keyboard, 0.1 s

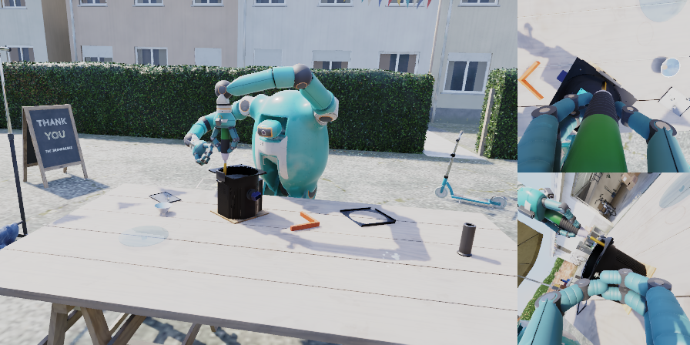R -224 375 1636, 50 19 -85, -56 81 -15, 0, tips 0 -4 128, 12 4 130, -12 4 130. L -130 291 1440, 2 100 -2, -96 2 29, 26, tips 0 21 144, 12 -23 146, -12 -22 146. Base. Camera 587, 1 26 97, 100 -3 0

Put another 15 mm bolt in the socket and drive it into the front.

L> x15
